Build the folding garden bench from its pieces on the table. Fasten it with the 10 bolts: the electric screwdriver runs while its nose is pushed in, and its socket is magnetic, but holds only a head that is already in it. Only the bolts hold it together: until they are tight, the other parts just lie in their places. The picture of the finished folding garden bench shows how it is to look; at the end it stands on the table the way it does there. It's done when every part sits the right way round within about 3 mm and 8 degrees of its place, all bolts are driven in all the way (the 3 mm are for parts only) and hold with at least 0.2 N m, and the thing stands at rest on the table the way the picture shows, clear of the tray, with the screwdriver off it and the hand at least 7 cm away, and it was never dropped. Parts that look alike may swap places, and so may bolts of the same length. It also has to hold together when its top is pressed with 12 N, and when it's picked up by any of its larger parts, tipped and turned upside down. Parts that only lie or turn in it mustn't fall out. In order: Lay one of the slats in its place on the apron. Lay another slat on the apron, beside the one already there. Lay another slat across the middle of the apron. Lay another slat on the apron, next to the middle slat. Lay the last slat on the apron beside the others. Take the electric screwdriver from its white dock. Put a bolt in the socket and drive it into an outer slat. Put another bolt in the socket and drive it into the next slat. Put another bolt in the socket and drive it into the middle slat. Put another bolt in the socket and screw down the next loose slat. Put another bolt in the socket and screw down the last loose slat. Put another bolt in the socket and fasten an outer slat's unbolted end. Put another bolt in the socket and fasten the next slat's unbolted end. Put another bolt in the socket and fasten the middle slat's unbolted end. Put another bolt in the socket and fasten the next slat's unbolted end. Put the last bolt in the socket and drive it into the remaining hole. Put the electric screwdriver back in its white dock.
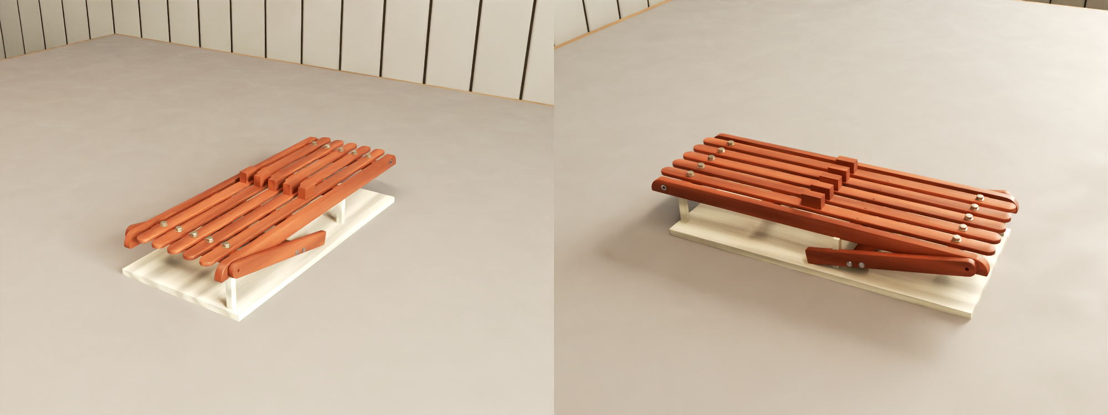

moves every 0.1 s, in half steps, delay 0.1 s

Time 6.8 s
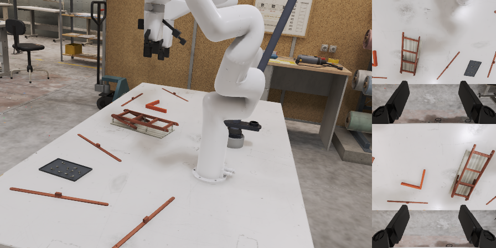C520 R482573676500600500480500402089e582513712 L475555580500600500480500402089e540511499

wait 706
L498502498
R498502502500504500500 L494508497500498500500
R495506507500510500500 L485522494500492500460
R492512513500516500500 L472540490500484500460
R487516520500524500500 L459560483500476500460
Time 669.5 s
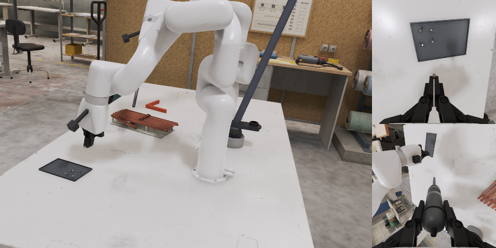C520 R466562588493576435508565576035e563508680 L431626522483598506415482550002e528508524

L514494510497538506500
L511492509499538508500
L513494508499538508500
L513494508499536508500
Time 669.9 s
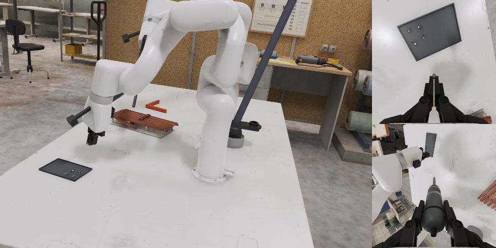C520 R466562588493576435508565576035e563508680 L434624524479597511437478574002e532507526

L512494511501538506500
L512492511501538506500
L511494509501536506500
L514494512501538508500
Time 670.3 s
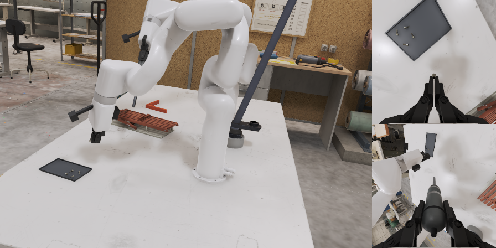C520 R466562588493576435508565576035e563508680 L436623526478596516457476587002e535507526

L514496510503538508500e513500508
L512494511503538508500
L512494511503538506500
L512494511503538506500
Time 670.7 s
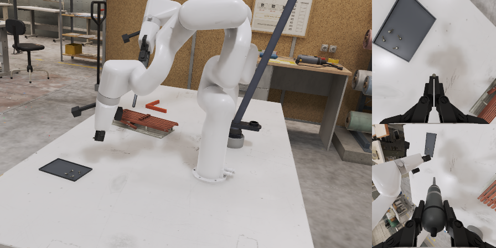C520 R466562588493576435508565576035e563508680 L439622528478595523484473595002e538507527

L514494512505538505500
L514494510505538507500
L511494509505538505500
L512494511505538505500
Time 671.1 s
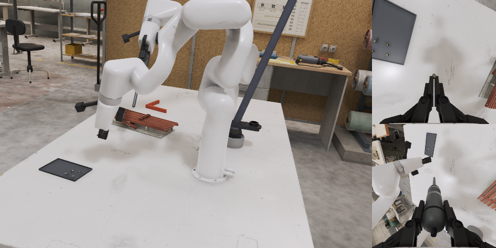C520 R466562588493576435508565576035e563508680 L442621531481593532512470595002e539507527

L512494511505538505500
L514496510506536503500
L512494511506538503500
L514492510506538503500
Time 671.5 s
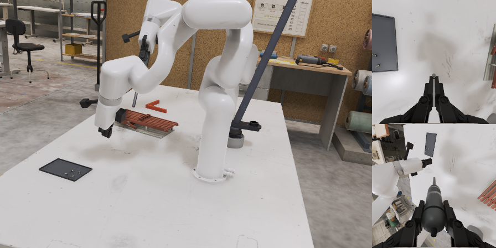C520 R466562588493576435508565576035e563508680 L444620533488591540538468586002e538507526

L514494510506538503500
L512494511508538503500
L514494512508538501500
L514494510508538501500
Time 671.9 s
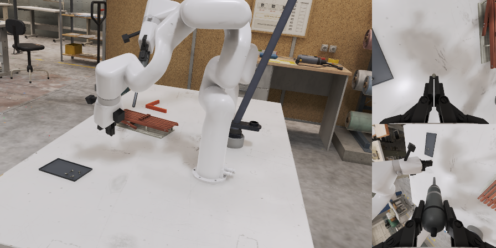C520 R466562588493576435508565576035e563508680 L447618536499588547564465568002e536507525

L514494510508538501500
L514494510508536501500
L514492510506538501500
L514494510508538499500
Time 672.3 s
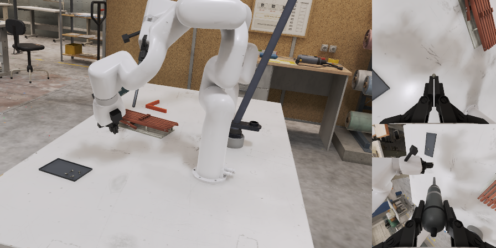C520 R466562588493576435508565576035e563508680 L450617537510586550579463549002e532507524

L514494510508538497500
L514494510508538497500
L512492511508538499500
L512492511508538497500
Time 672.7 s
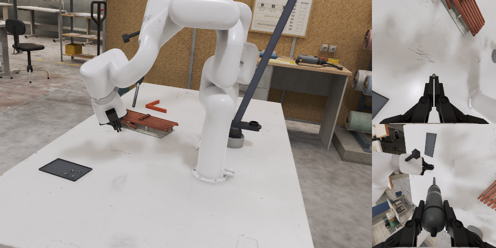C520 R466562588493576435508565576035e563508680 L453615540526583549589460520002e527508523

L512492511508538497500
L512492511505538495500
L511492509505538495500
L512492511507538495500
